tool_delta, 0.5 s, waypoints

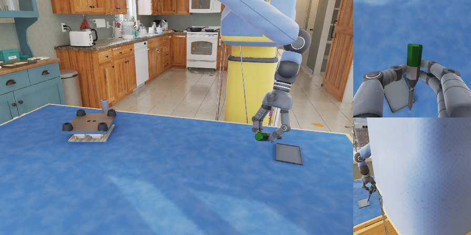R 350 428 867, -24 95 -21, -66 1 75, 25, tips 0 -22 175, 15 26 178, -15 25 178. Base. Camera 522, 0 38 93, 100 0 0

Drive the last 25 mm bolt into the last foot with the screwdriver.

R503507496499500500486t500528486i500473490m500477492 B500501500
